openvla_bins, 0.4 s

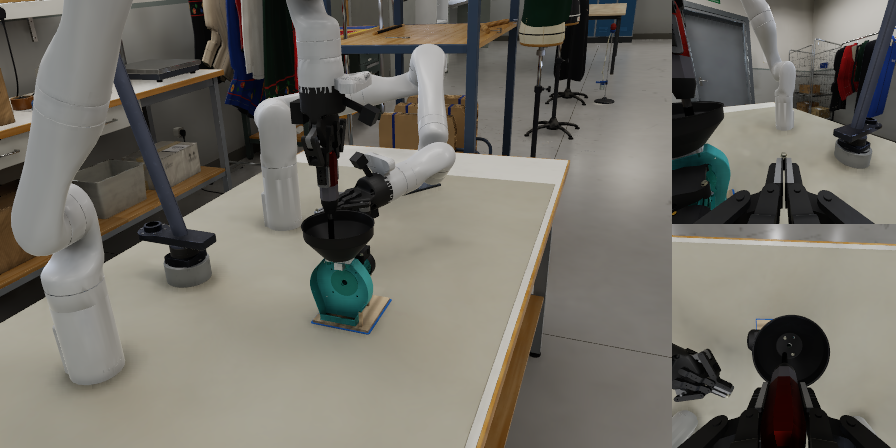R -14 -93 997, 6 92 39, -39 39 -84, 30. L -19 -24 1197, -81 37 -45, -57 -29 77, 2. Camera 605, -6 -92 -39

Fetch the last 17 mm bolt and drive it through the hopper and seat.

127 124 126 128 128 128 0 128 128 128 128 128 128 0
